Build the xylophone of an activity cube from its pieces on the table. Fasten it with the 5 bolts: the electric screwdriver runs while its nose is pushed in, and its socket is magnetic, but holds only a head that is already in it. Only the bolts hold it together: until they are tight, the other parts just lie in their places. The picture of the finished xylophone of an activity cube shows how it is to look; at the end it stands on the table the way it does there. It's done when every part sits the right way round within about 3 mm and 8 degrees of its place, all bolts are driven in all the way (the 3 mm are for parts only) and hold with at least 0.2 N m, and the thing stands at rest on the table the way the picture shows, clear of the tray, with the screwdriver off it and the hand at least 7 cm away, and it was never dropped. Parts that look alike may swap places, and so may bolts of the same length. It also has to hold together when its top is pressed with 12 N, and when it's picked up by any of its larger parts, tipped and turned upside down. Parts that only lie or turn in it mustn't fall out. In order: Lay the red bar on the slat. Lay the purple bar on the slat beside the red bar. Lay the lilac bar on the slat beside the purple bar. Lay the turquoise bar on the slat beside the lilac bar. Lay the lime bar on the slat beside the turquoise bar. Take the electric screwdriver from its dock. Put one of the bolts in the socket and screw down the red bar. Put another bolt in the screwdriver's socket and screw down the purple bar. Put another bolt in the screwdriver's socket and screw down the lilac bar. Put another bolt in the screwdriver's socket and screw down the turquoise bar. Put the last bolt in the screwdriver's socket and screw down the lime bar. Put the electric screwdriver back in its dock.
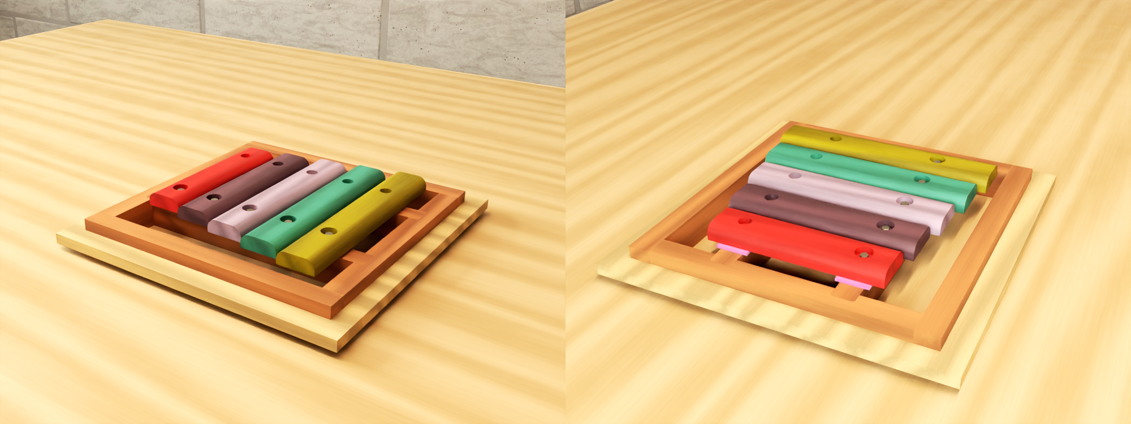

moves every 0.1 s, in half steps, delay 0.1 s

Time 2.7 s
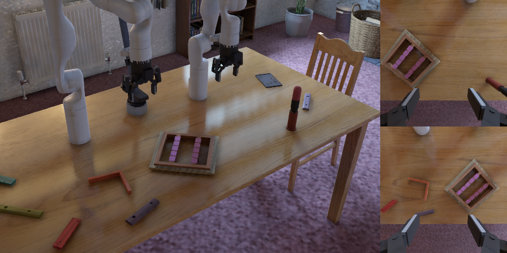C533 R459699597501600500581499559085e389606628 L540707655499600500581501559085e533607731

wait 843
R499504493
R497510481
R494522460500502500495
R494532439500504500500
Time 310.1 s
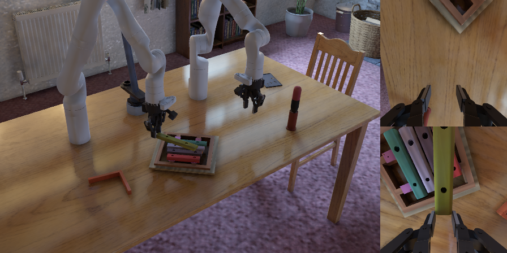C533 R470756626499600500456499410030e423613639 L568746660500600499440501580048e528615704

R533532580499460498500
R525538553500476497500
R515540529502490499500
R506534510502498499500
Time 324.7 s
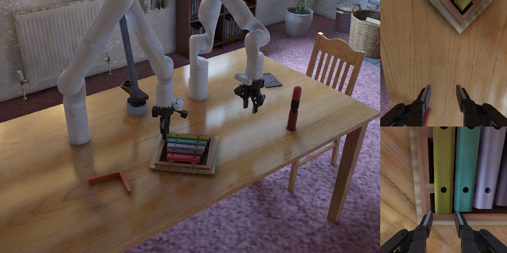C533 R478771644500600499487499401042e438621644 L568746660500600499440501580048e528615704

R501462502
R501466502
R500474500
R500482500e489494509
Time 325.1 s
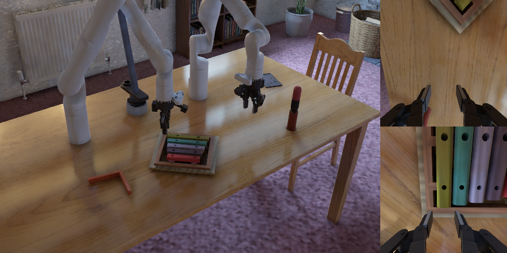C533 R478764644500600499487499401042e432617644 L568746660500600499440501580048e528615704

R500490500
R500496500
hold
hold
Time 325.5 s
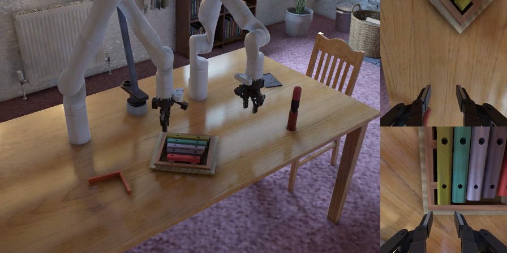C533 R478762644500600499487499401042e431617645 L568746660500600499440501580048e528615704

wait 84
L500496500
L500486500
L503472497502500499504
L513456497509498492500
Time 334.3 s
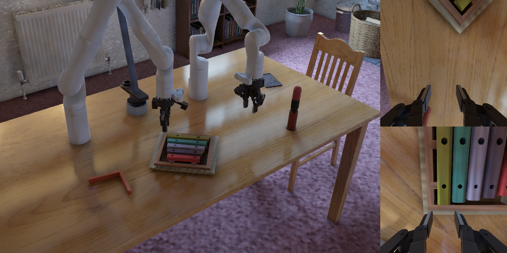C533 R478762644500600499487499401042e431617645 L568745660500600499440501580048e527614705

L524450494520496483510
L547462490532494469500
L567484489541492459504e457552397
L577498485544490453500
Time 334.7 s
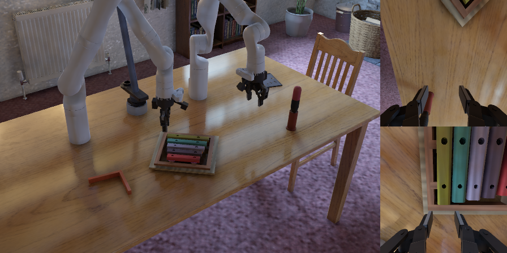C533 R478762644500600499487499401042e431617645 L575735659516598515437498578062e520618695

L582502484547490451500
L583508488547492448500
L581514492544492448500
L574516502540494452500e464630390
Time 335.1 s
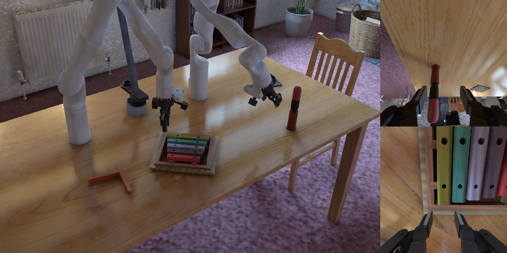C533 R478762644500600499487499401042e431617645 L592736656544577546431497572062e513640669

L563518514537496457500
L547520520525498470500
L534520523512500484500
L524512521505500493500
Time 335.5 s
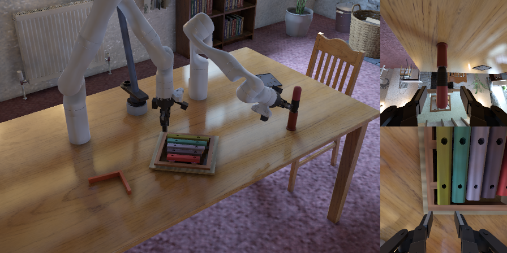C533 R478762644500600499487499401042e431617645 L603740659558554562428499569062e510656657

L513512515
L507506508
hold
hold
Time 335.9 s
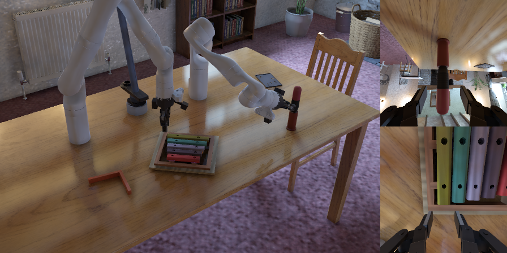C533 R478762644500600499487499401042e431617645 L607742662559550563427499569062e511659655

hold
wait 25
L507502505
L515508514
L529518527
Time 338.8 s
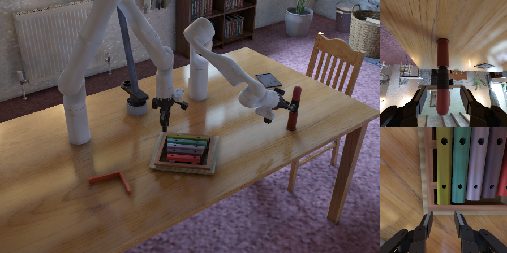C533 R478762644500600499487499401042e431617645 L607742662559550563428499569062e512659655

L542528538
L543534542
L539532538
L528524529
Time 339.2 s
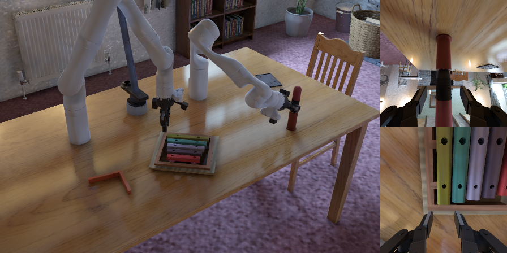C533 R478762644500600499487499401042e431617645 L615748670559550563427499569062e517661654

L521516524e506510495
L512510514
L508506509
L504502505
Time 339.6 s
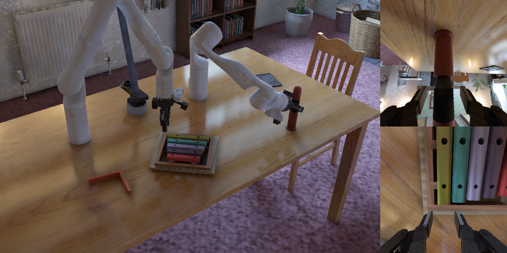C533 R478762644500600499487499401042e431617645 L619751675559550563427499569062e519663654

hold
hold
L502500499499500498460
L500500500499500498460
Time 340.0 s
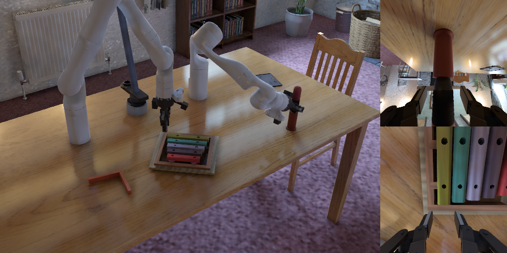C533 R478762644500600499487499401042e431617645 L620752675559550563427500569062e519663654

L500500500500500500460
L499500498501500502460
L500500500500500500463
L500500500
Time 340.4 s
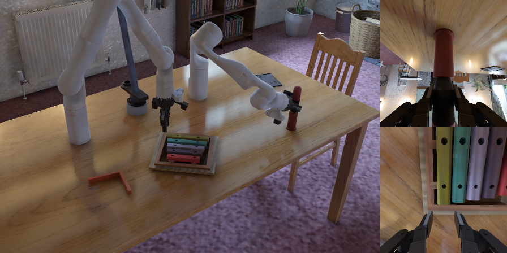C533 R478762644500600499487499401042e431617645 L620752675559550563427500569034e519663654

hold
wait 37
R500498500 L500496500
R500486500 L500484500
R500470500500502500503 L498466501
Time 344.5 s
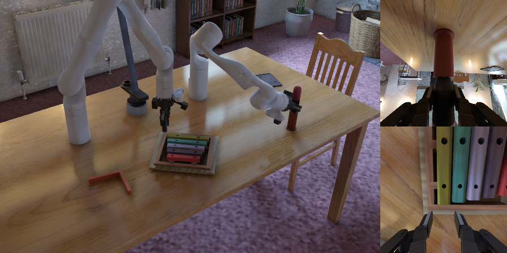C533 R478761644500600499487499401042e430616645 L620751675559550563427500569034e519662654

R502448499500510500500 L499440498
R502434499500520500507 L499422498
R505428496500534500500 L500404497
R508432493500546503504 L498400494496496498500
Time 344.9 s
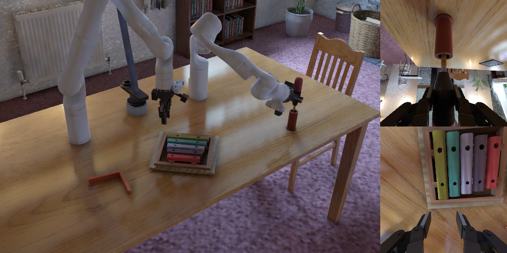C533 R478750644500600499476499403049e423613646 L620738675560551562428500569034e518655658

R515434487500554503500 L486416472479488497500
R519436486501556502505 L473440452463478495500
R525436483500558500500 L466464440452472494500e500470524
R530438479498558501503 L466482440448466495500
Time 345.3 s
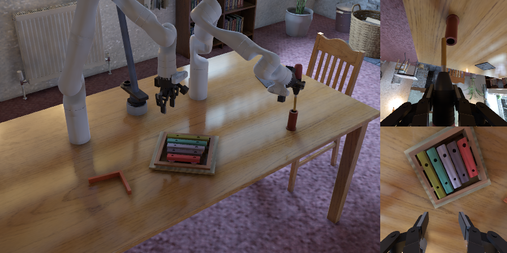C533 R481735641500600500441500420057e416610648 L616723668555561558421514560034e517643666

R534442475500558503500 L464494438446462497500
R537446470501558502503 L463500440448460498500
R540452467500560500500 L463504440450458501500
R543456465498562501500 L466504440452456503500
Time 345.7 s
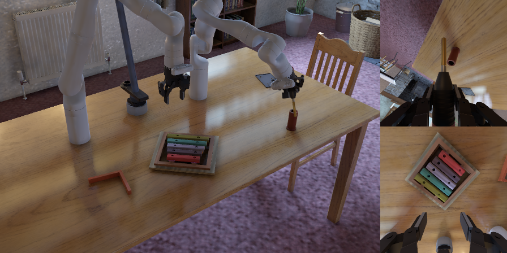C533 R488723636500600500412500452063e416610649 L608721655542579544409534526034e519638670

R548460463500562503500 L467508438454454506500
R552462459501560502500 L464512438456452507500
R552466457500560500500 L460512439460450509500
R554468455500562500500 L457508445461450513500
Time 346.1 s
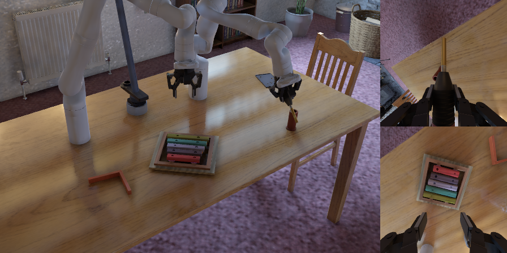C533 R498714628499600501400499495062e424613649 L601723642527592528407532482034e523637672

R555470457500562500500 L454506445462448515500e512494508
R555474457500560500500 L454508447465446518500
R554476458500558500500 L449508449468448521500
R552476459501556502500 L446508454470448521500
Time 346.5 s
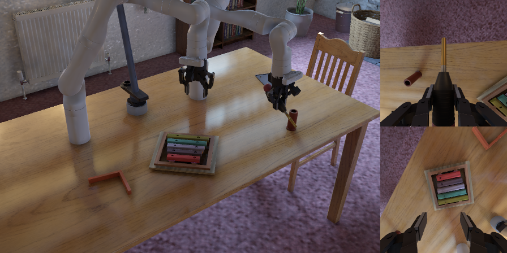C533 R511706618500600501410500544062e438620647 L590725629507600507422510438034e526635675

R551476461501550502500 L442508458473446524500
R549478465500542500500 L437508459476446527500
R542484469500526500500 L439506463477446531500
R531488475500510500500 L435506469479448534500e499488514
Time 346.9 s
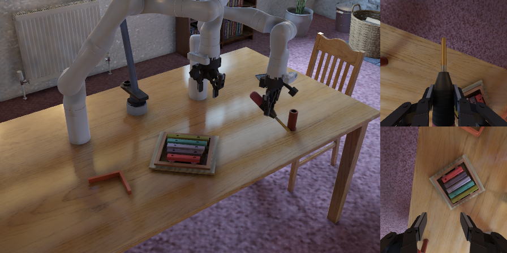C533 R520701612500600501427499568062e447627644 L579726621492599490449487415034e526632677

R523494480 L434506473484448536500
R515496487 L431504473485448537500
R507498496 L432504477488450540500
L432504483490452543500
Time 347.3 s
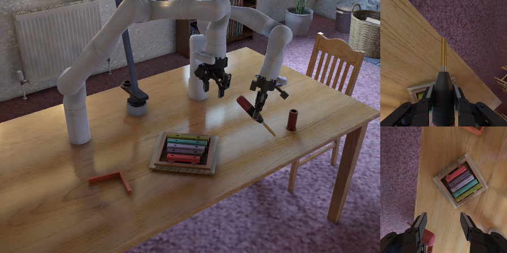C533 R524700608500600501428499569062e453632639 L564728615471591469496467406034e525629681

L431502486491454545500
L430504490494456548500
L428504491495458549500
L431504491500460551500
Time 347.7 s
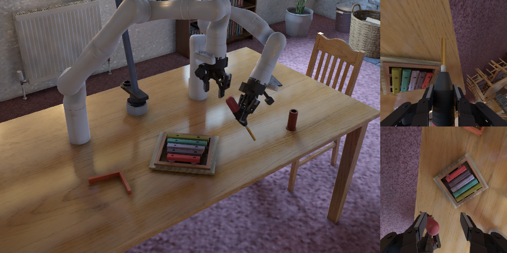C533 R524700608500600501428499569062e453632639 L549729612456576453538468413034e527627684

L434504492501462552500e513508491
L434504492502466554500
L431506491502470551500
L434506492503476543500
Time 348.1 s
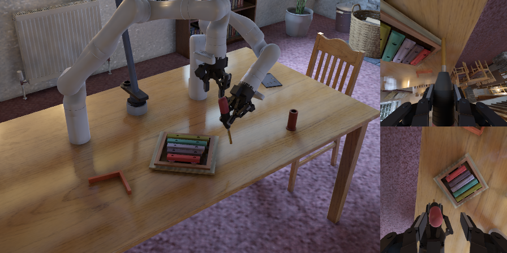C533 R524700608500600501428499569062e453632639 L535730610444557440567489427034e529628682

L442508495503486527500
L456510496499494514500
L476512497
L493516501
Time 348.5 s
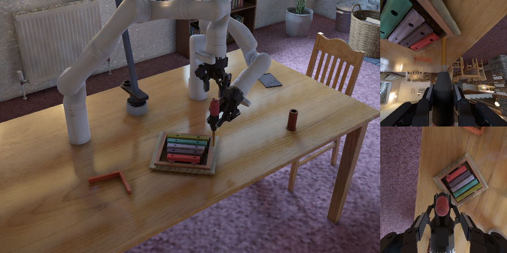C533 R524700608500600501428499569062e453632639 L526732609441550437573499431034e529630681

hold
L500502500
hold
hold
hold
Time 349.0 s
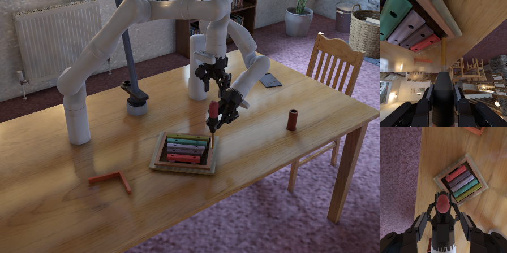C533 R524700608500600501428499569062e453632639 L526734608441550437573499431034e529631679

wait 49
R502504499
R502516499
R501534502
R503554503498500501500
R504566502
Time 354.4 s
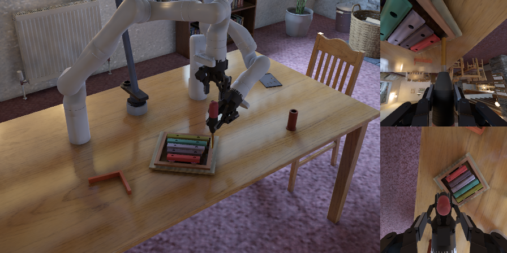C533 R524703608500600501428499569062e453632640 L526734609441550437573499431034e529631679

R503568500
R500556500499500498500
R500538500e502500514
R500526500
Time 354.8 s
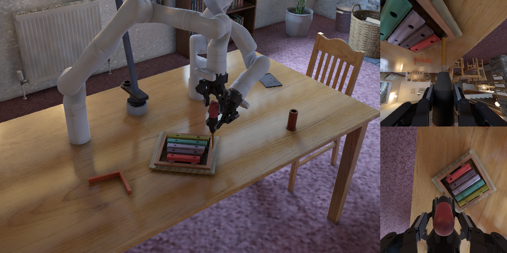C533 R525717608499600501428499569062e454633642 L526734608441550437573499431034e529631679

R502516499
R500510500
hold
hold
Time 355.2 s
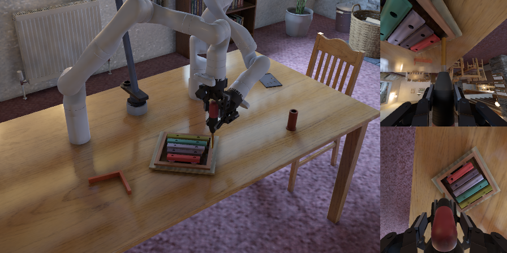C533 R525721608500600500428500569062e455634644 L526734608441550437573499431034e529631679

hold
R502500499500500500460
R502500499500500500460
R499500498500500500460
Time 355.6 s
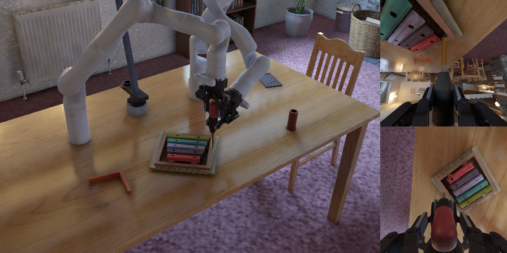C533 R525721608500600500428500569039e455634644 L526734608441550437573499431034e529631679

R499500498500500500460
hold
hold
hold
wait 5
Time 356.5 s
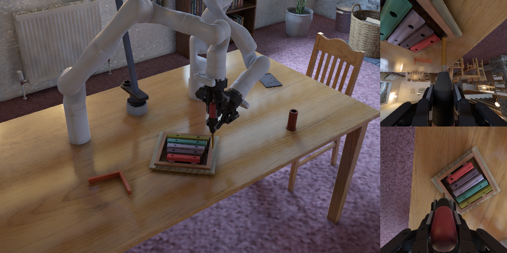C533 R525721608500600500428499569035e455634644 L526734608441550437573499431034e529631679

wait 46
L500500503500500500528
hold
hold
hold
hold
hold
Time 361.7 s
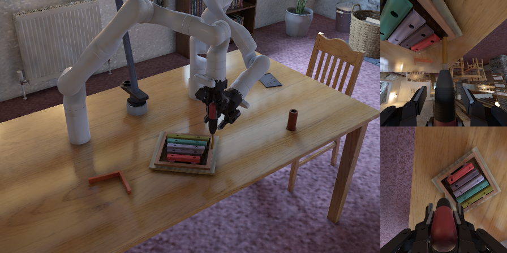C533 R525722608500600500428500569035e455634644 L525734609441550437573499431062e529631680

hold
hold
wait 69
L501498502
L508490509
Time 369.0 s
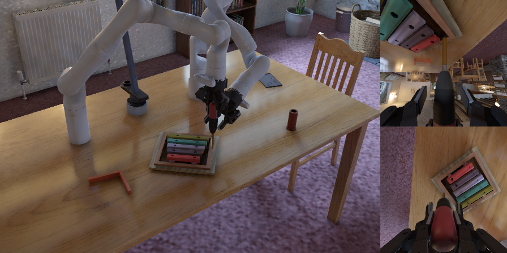C533 R525721608500600500428500569035e455634644 L526734609441550437573499431062e529631679

L520480523500500500503
L539468538500500500503e514482525
R500494500 L552460553503500500492
R498484501500498500500 L564460564513498497500
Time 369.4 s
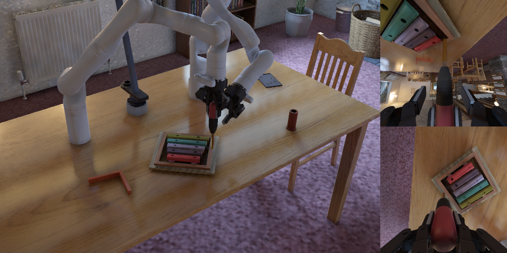C533 R525721608500600500428500569035e455634644 L533728616441551437573499432053e532627685

R500470503500492497500 L569470572525494492494
R500456506502478493500 L573482580533490489500
R498448510505464490500 L575496586538488488493e483474539
R496452517505454488500 L577504584538488485500
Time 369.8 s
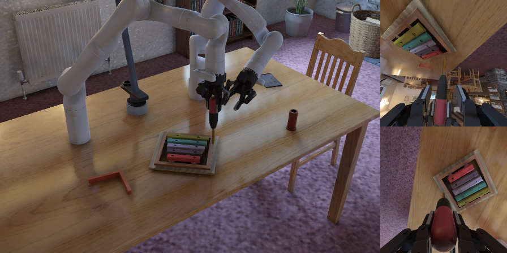C533 R524714609503600502418502557035e451630642 L548724633449567445578508438039e530619696

R497456524504450486500 L577508584536486484494
R494462532502450485500 L578516586536484484500
R493464538501450483500 L578520586536484484493e490498501
R491470545498448483500 L577520584536484484500
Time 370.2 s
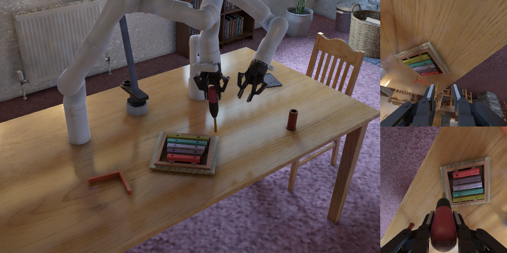C533 R524706615513599507403511524035e440622642 L564727652463583459586514451025e528617700

R490476549498448483500 L574518584535484482493
R488482550498450483500 L572520585534482481500
R488488547497450481500 L571520587534480478493
R488494547494450481500 L569520588533480477500e481508482
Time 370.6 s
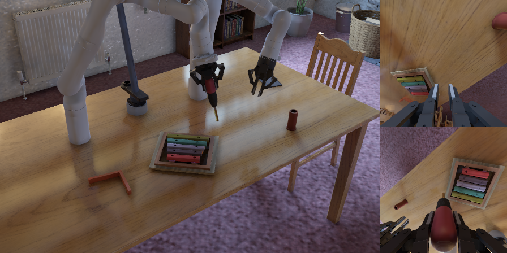C533 R522702626522597512404524486035e429616643 L579730670478595477593513466010e527617699

R488496547494452481500 L568518589531480478500
R490498549494452481500 L566518594530480476500
R488502547493454480500 L562518595528482478500
R490508546493456480500 L553518597520488483500
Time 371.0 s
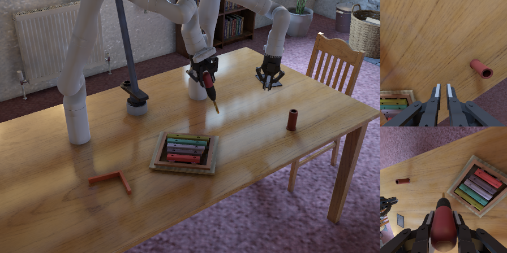C533 R520703636531594516419535452035e419611643 L592734690495600495598504482011e525619695

R493510543491458478500 L549518601511494491500
R496516541490460480500 L544518605
R496520538490462482500 L536520604
R498522531490466482500 L530518604
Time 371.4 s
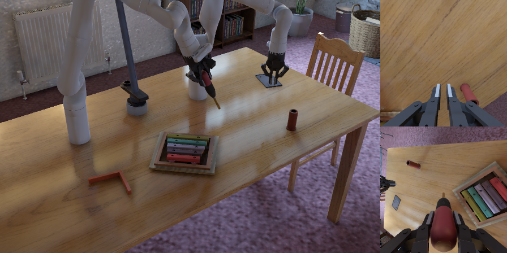C533 R519706646539590520443540428035e413609643 L601738712499600499599501484011e534619698

R499524523491470484500 L525516604e551500524
R503530516495478488500 L519514606
R506532510496486493500 L513514611502498499500
R505528503 L510516611
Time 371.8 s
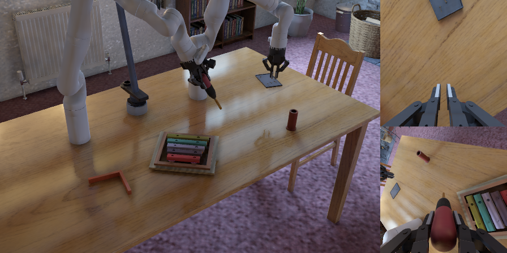C533 R520713649543588522460541418035e413609641 L605741735499600500599501485011e546619705

R501516502 L511516610
R500506500 L511516610
L511516610
L510516611
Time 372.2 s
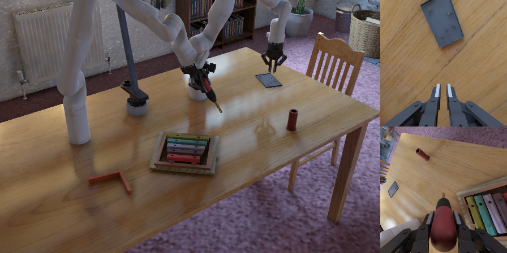C533 R520715650543587522461541417035e414610641 L607745755499600500599501485011e555619713

R500496500500498500500 L510518608
L511516600
L509514586
L507510568
